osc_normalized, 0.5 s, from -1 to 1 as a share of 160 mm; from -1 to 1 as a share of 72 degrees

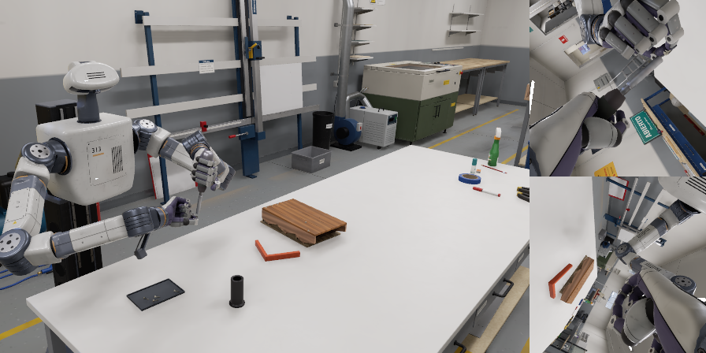R 564 -33 236, 59 77 -23, -80 60 -1, 0, tips 18 41 106, 19 54 107, 7 44 66, -10 42 59, -22 40 53. L 638 -15 363, 98 -1 -20, 2 100 6, 0, tips 35 -64 103, 20 -39 66, 6 -37 67, -9 -31 64, -21 -30 63. Base. Camera 1391 -1005 815, -50 80 -33, 85 53 3

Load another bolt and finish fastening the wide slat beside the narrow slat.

[0.000, 0.000, 0.000, 0.000, 0.000, 0.000, 1.00, 0.000, 0.000, 0.000, 0.000, 0.000, 0.000, 0.000, 0.000, 0.000, 0.000, 0.000, 0.000, 0.000, 0.000, 0.000, 0.001, 0.000, -0.008, 0.000, 0.000, 0.000, 1.00, 0.000, 0.000, 0.000, 0.000, 0.000, 0.000, 0.000, 0.000, 0.000, 0.000, 0.000, 0.000, 0.000, 0.000, 0.000, 0.000, 0.000, 0.000]
